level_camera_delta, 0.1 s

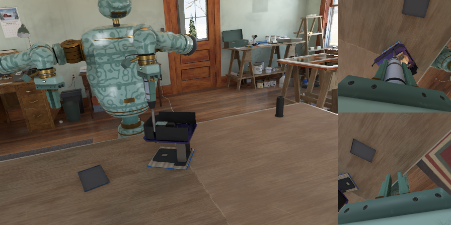R -503 266 949, 0 100 0, -94 0 33, 18. L -91 238 848, -2 100 -1, -43 0 90, 36. Base. Camera 537, -3 34 94, 100 9 0

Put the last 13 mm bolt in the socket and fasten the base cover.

R500500500 L501504499500500500491 B500500500
